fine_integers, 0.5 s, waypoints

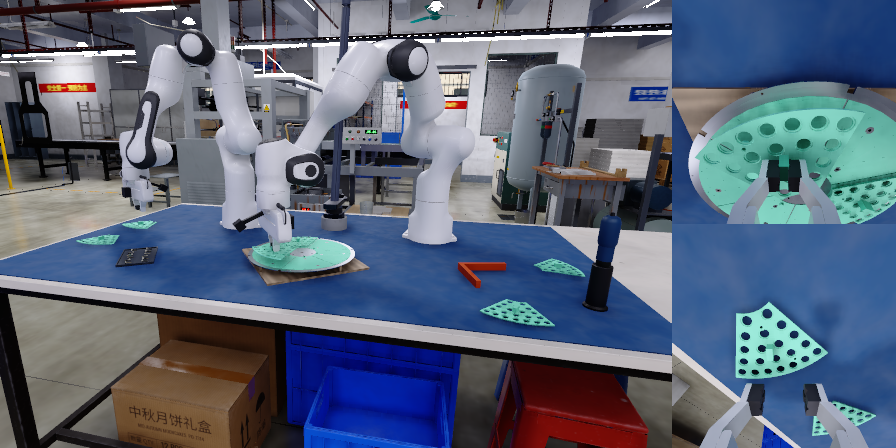R 180 -717 76, 1 0 -100, 52 86 1, 34. L 464 -59 64, 0 0 -100, -79 -62 0, 7. Camera 1406 326 380, -95 -21 -24, -22 97 1
17987,-71665,7562,8424,30214,63,3363,46358,-5944,6409,28204,-13737,-36,664

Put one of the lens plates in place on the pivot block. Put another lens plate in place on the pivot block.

16658,-72773,7444,8661,30200,-105,3363,46352,-5932,6435,28211,-13737,-40,34
